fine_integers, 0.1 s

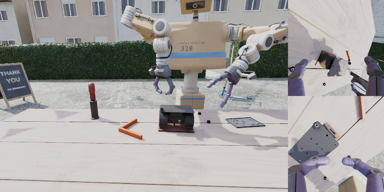R 414 -231 155, 0 5 -100, -75 -66 -3, 24, tips 0 -20 130, 0 20 131. L 513 -14 179, 32 -63 -70, 39 -59 71, 126, tips 0 75 146, 0 -74 147. Base. Camera 1150 -287 366, -96 -6 -28, -5 100 -2
41353,-23094,15529,-28236,12654,320,2355,0,-2041,12966,0,1974,13064,51325,-1408,17863,22675,6477,1895,12610,0,7452,14604,0,-7402,14657,0,0,0

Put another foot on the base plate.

37064,-22538,13091,-29007,11350,-234,2358,0,-2034,12967,0,1936,13051,51342,-1399,17843,22685,6482,1899,12610,0,7457,14601,0,-7406,14654,-2,0,-1
